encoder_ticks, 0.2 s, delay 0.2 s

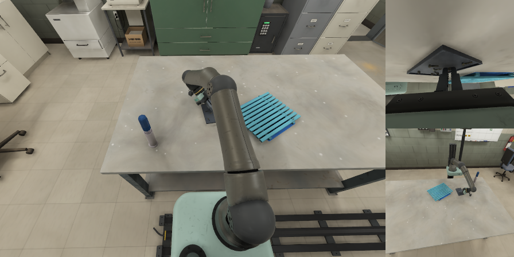R joints -5 68 18 57 -44 101 -26, 605 18 18, -44 -62 -65, 81 -58 0, 6. Torso joints 433. Base. Camera 5 149 674, 57 -1 -82, -2 -100 0
1991,2826,2250,2701,1550,3200,1747,6,433,0,0,2048

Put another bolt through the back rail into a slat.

2003,2777,2240,2749,1555,3179,1791,0,433,0,0,2048
